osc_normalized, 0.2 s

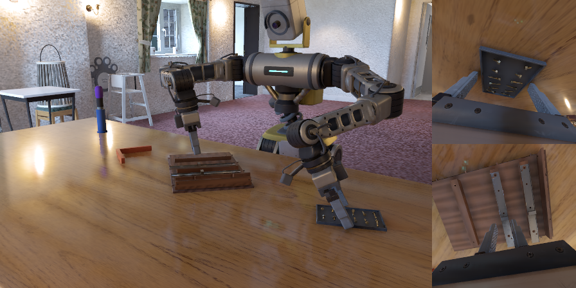R 493 -66 848, -13 12 -98, 67 74 0, 29. L 503 395 776, -19 46 -87, -92 -40 -1, 108. Base. Camera 1312 636 1151, -77 -59 -26, -61 79 0

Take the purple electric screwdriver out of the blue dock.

[0.000, 0.000, 0.000, 0.000, 0.000, 0.000, 0.47, -0.003, 0.005, 0.018, 0.000, 0.000, 0.000, -0.96, 0.000, 0.000, 0.000]
